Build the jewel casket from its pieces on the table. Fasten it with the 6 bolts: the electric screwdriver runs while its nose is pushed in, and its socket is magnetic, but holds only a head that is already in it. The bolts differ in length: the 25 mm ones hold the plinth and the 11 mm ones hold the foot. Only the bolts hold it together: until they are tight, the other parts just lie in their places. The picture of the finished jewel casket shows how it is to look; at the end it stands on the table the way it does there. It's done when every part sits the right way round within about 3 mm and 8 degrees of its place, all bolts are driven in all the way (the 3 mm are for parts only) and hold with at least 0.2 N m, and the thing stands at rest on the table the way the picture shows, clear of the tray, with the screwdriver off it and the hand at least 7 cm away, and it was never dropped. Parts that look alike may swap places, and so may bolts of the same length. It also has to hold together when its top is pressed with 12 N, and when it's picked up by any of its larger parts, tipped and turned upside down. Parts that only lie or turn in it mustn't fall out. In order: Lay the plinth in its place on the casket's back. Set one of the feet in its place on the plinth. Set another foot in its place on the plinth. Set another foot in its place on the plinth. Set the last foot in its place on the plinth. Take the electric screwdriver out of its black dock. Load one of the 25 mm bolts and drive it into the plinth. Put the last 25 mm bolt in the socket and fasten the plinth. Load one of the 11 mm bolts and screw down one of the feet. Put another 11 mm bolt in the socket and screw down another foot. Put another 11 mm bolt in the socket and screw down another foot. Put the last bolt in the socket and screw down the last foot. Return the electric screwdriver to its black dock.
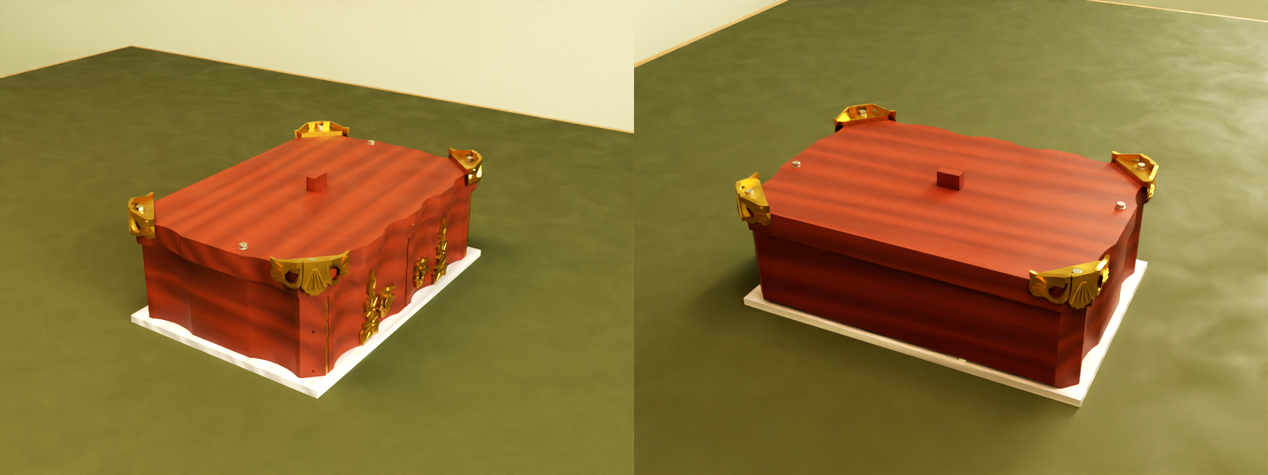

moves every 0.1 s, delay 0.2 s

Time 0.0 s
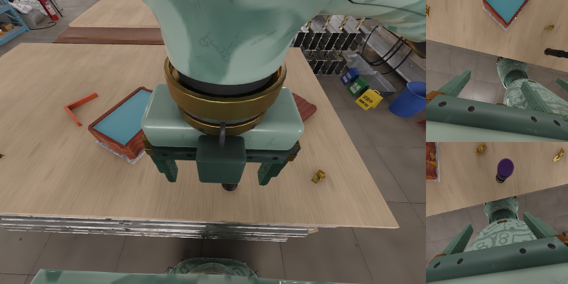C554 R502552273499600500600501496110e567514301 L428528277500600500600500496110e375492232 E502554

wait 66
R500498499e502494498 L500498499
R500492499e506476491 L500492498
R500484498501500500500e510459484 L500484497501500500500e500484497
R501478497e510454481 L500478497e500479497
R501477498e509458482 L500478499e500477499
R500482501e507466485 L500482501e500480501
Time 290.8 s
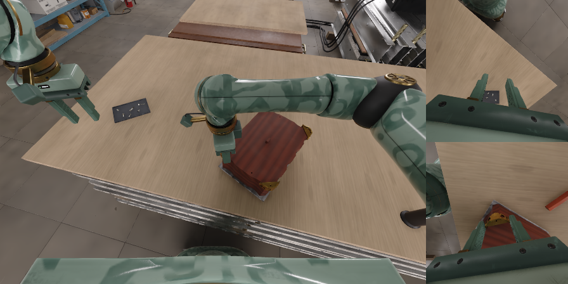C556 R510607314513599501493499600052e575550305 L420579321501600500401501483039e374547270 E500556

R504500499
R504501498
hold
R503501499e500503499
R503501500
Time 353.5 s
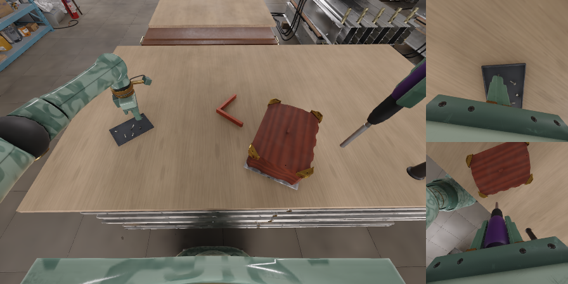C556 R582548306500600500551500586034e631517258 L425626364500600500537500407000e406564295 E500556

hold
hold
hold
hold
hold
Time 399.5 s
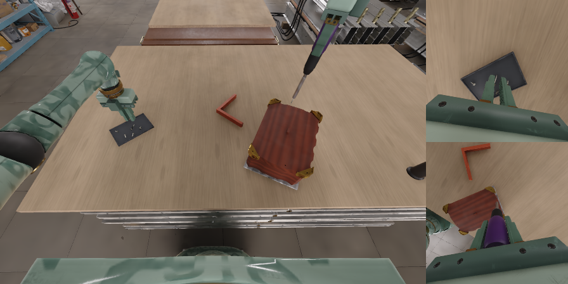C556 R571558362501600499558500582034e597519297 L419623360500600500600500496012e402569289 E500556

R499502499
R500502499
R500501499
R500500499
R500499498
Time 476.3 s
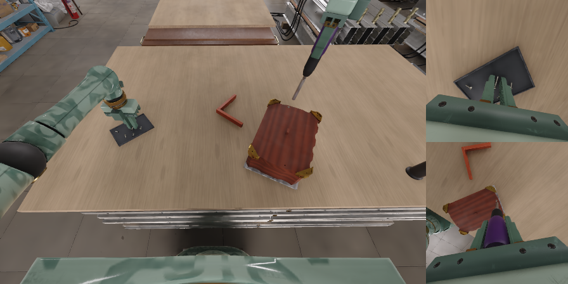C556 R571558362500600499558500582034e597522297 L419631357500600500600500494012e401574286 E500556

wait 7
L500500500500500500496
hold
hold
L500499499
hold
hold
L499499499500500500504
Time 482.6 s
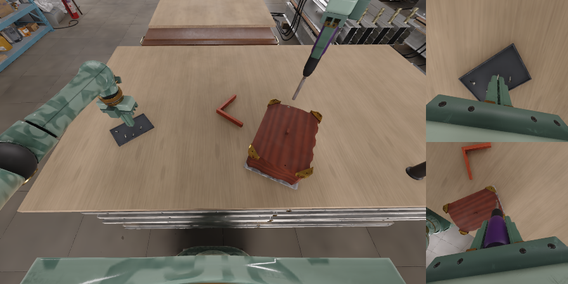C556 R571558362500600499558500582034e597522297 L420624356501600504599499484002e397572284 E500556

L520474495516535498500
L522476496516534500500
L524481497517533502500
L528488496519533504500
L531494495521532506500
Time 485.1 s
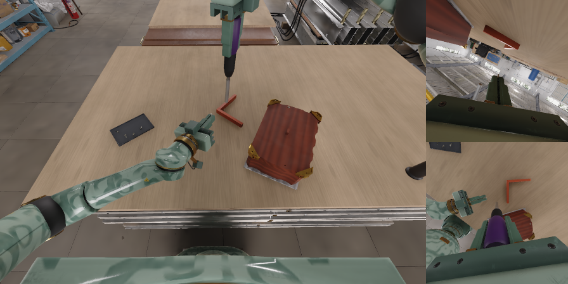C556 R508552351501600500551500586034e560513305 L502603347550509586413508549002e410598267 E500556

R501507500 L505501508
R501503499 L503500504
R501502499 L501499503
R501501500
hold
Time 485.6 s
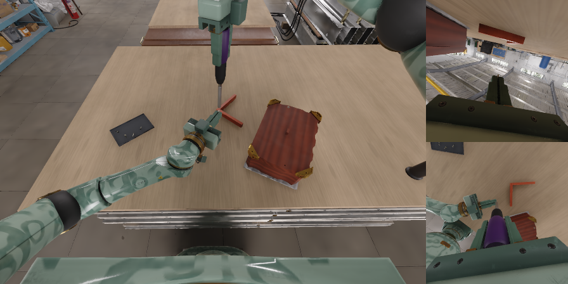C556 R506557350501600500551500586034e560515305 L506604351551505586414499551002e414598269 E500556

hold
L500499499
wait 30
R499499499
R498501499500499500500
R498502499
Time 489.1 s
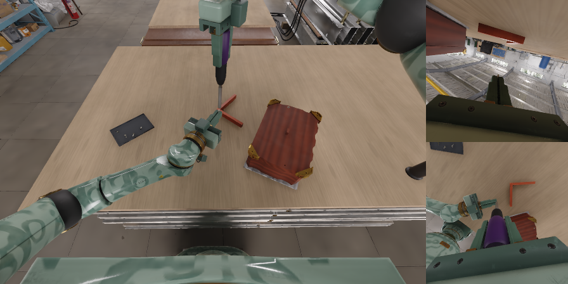C556 R506557350501600500551500586034e560516305 L506604352551505586414499551002e414598270 E500556

R500503499
R501503499
R501501499
R500500499
R500500499
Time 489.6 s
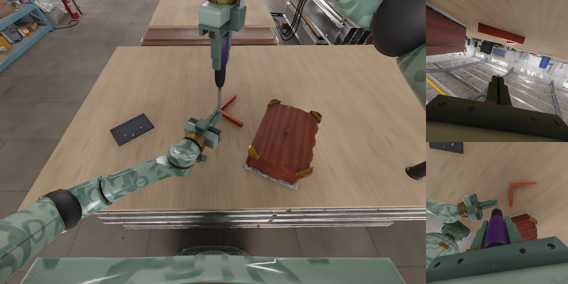C556 R505559350501600499550500586034e560517306 L506604352551505586414499551002e414598270 E500556

R500500499
R500500499
R500500499
R500500499
R500501499
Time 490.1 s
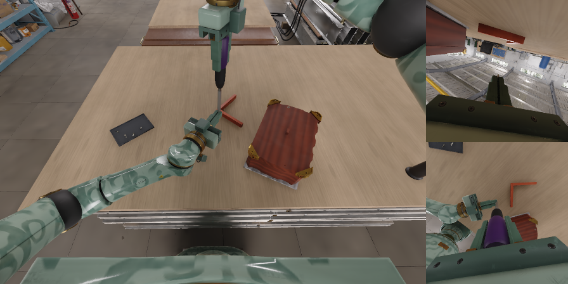C556 R505560350501600499550500586034e560518306 L506604352551505586414499551002e414598270 E500556

R500502499
R500503500
R500504500
hold
R500502499
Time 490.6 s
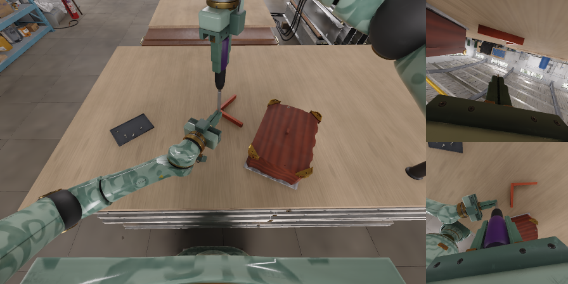C556 R505561351500600499550501586034e560518306 L506605352551506586414499551002e414598270 E500556

R500502499
L500496500501500499490
hold
L500497500502500499500
L501497499504500498500
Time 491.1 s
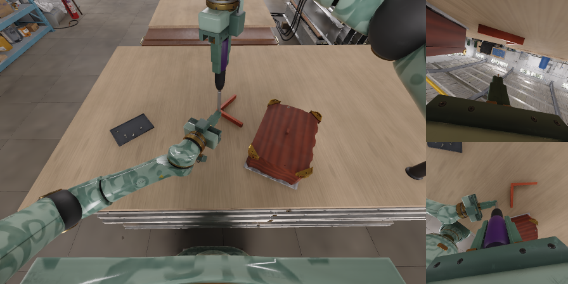C556 R505562351500600500550500586034e561519306 L506605352551505586414500551000e414598270 E500556

L501498499504500498500
hold
L500498499
hold
R501499499 L500498499501500499500
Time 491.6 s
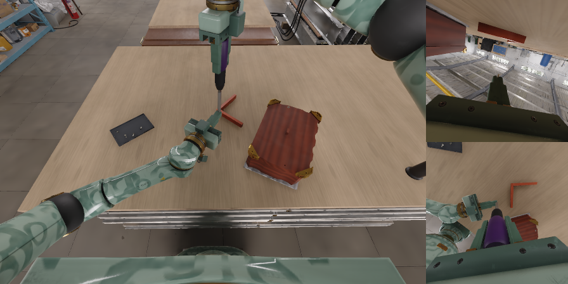C556 R505562351500600500550500586034e561519306 L506605352551501586414499551000e415599268 E500556

R501497499
R500497499
R500497499
hold
hold
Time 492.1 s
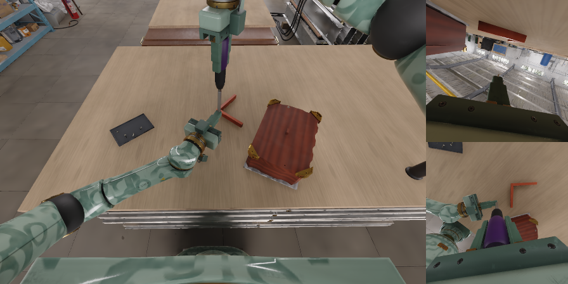C556 R505561351500600500550500586033e561518306 L506604352551500586414500551000e415599268 E500556

hold
hold
hold
hold
hold
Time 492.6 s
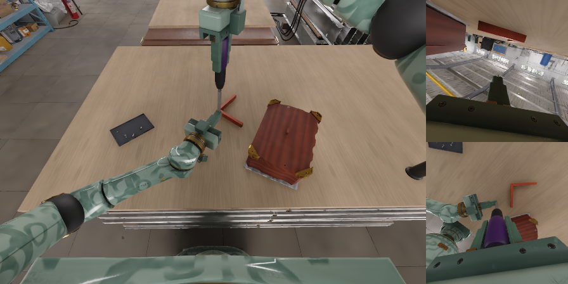C556 R505561351500600500550500586034e561518306 L506604352551500586414500551000e415599268 E500556

hold
hold
hold
hold
hold
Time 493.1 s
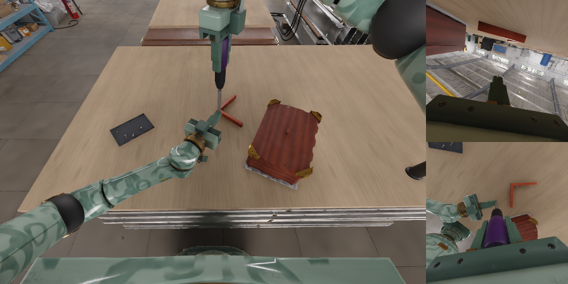C556 R505561351500600500550500586034e561518306 L506604352551500586414500551000e415599268 E500556

hold
hold
hold
hold
hold
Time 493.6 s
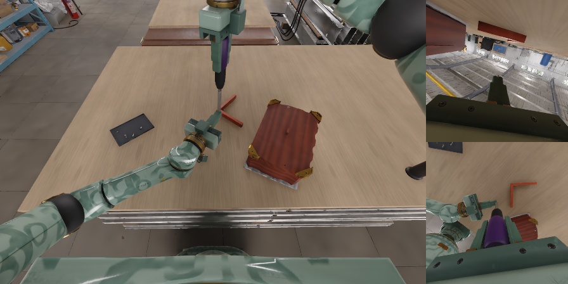C556 R506561351500600500550500586034e561518306 L506604352551500586414500551000e415599268 E500556

hold
hold
hold
L500499500500500500520
hold
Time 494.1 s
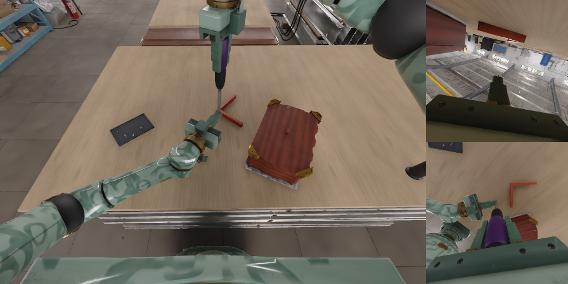C556 R505561351500600500550500586034e561518306 L506604352551500586414500551000e415599268 E500556

hold
hold
hold
hold
hold
hold
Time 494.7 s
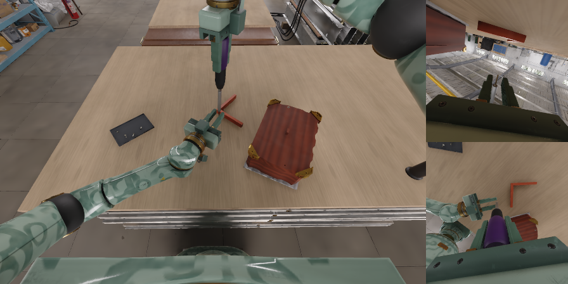C556 R506561351501600499550500586034e560518306 L506604352551500586414500551020e415599268 E500556

hold
hold
hold
hold
hold
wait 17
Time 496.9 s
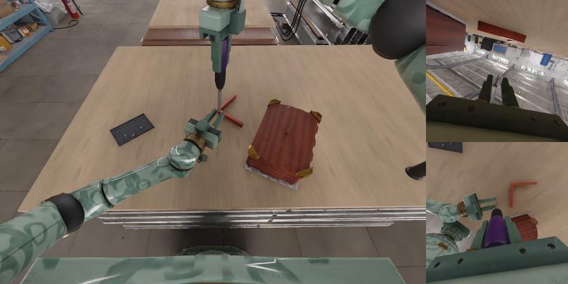C556 R506561351501600499550500586034e560518306 L506604352551500586414500551020e415599268 E500556

hold
hold
hold
hold
hold
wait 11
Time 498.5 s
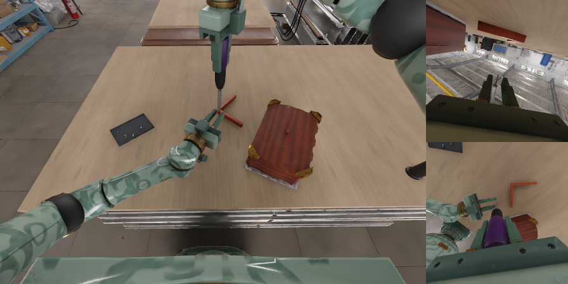C556 R506561351501600499550500586034e560518306 L506604352551500586414500551020e415599268 E500556

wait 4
L499500497500499500494
L494502487
L486505479496500500500
L474509482486499499500
R501496497 L463512489476497499500
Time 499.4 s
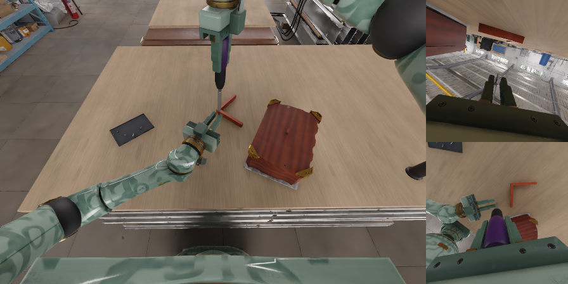C556 R506561351501600499550500586034e560518306 L503606347550503586414501550014e411600265 E500556

R507488492500497500500 L455512496472496499500
R514480486500493500500 L451511500471495500503
R520478479500490500500 L449510500471494500500
R526480472500489500500 L449510499471492501495
R532487467499488500500 L449508498471490502500
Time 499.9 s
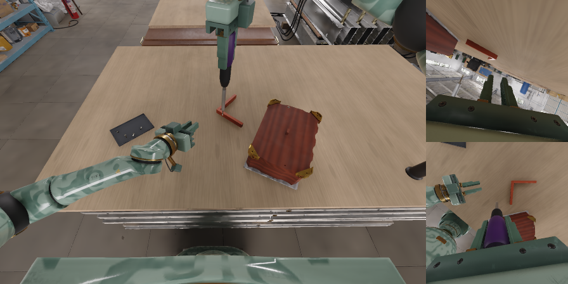C556 R510555346501600500544500590034e565515305 L481612345545540580411523539017e395589266 E500556

R536494465499488500500 L450506496471490502500
R536499465499488499500e543504487 L451504495472489502500
R534499465499488499500 L451503496472488504500
R532498464499488500500 L451504497473487505500
R532498465499488500500 L451505496474486506500
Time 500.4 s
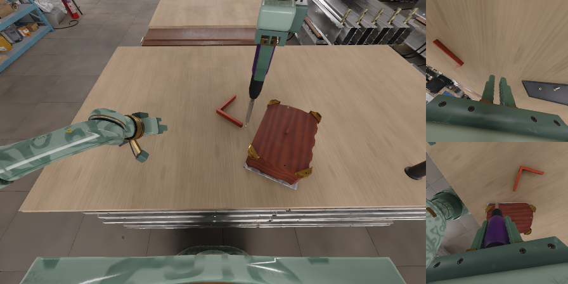C556 R529553327501600500521500598034e593515298 L451617343528581552405532501012e379566269 E500556

R533498466499488499500 L450503497475485507500
R533499466499488499500 L448502498475484508500
R530502468500489500500 L452504498477485509500
R525505473500490500500 L462507499481487508500
R516508482499493500500 L477509500487491506500
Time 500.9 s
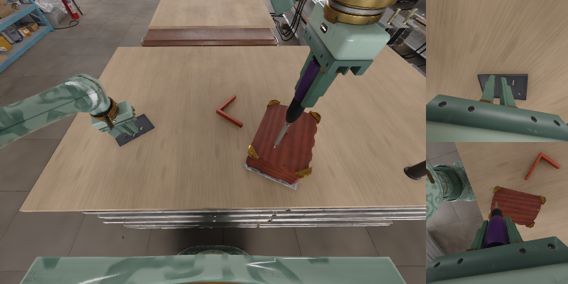C556 R546553309501600500498500600034e612517285 L424620342507599514407511464012e379557275 E500556

R508509491499496500500 L489509500493495503500
R503507497 L495507500497498502500
R501503499 L498504500
R500502499 L500502501499500501500
hold
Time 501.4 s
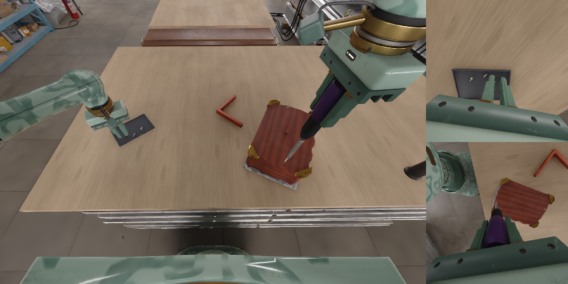C556 R551557304501600500491500600034e617520281 L417624342500600501411501455012e382558278 E500556

hold
hold
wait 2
L500500500500499500500
hold
hold
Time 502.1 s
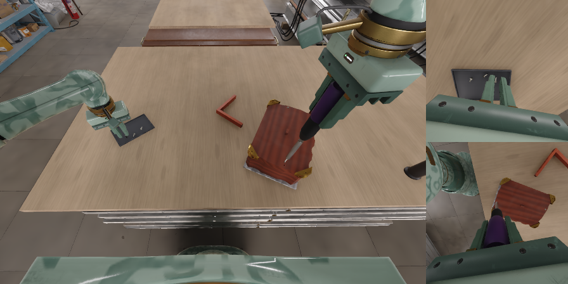C556 R551558304501600500491500600034e617521281 L417625342500600500411500455012e383558279 E500556

L500499499
hold
hold
hold
hold
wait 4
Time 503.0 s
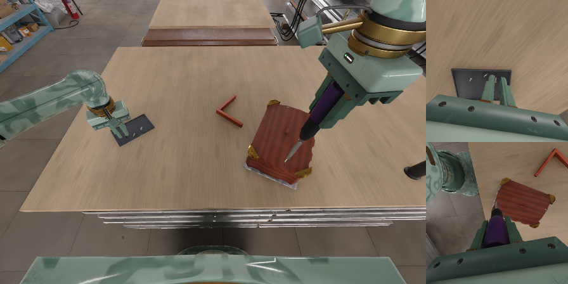C556 R551558304501600500491500600034e617521282 L417625342500600500411500455012e383558279 E500556

hold
hold
hold
hold
hold
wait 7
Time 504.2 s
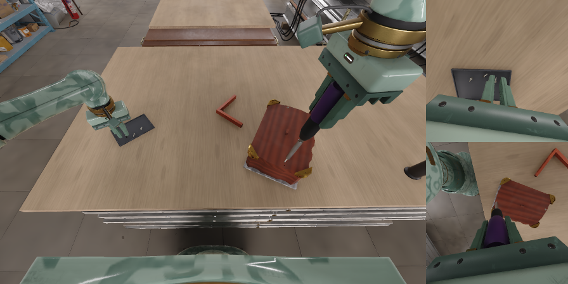C556 R551558304501600500491500600034e617521282 L417625342500600500411500455012e383558279 E500556

hold
hold
hold
hold
hold
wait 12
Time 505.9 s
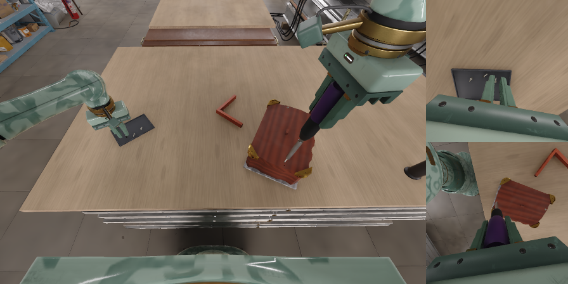C556 R551558304501600500491500600034e617521282 L417625342500600500411500455012e383558279 E500556

hold
hold
hold
hold
hold
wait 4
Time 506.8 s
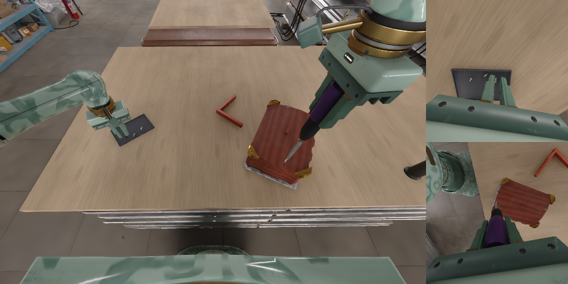C556 R551558304501600500491500600034e617521282 L417625342500600500411500455012e383558279 E500556

hold
hold
hold
hold
hold
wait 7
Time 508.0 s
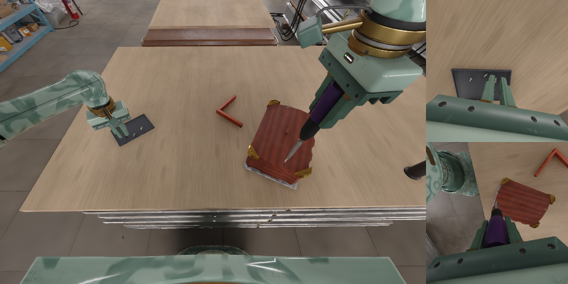C556 R551558304501600500491500600034e617521282 L417625342500600500411500455012e383558279 E500556

hold
hold
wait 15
R501501499
R502502499
R503503499
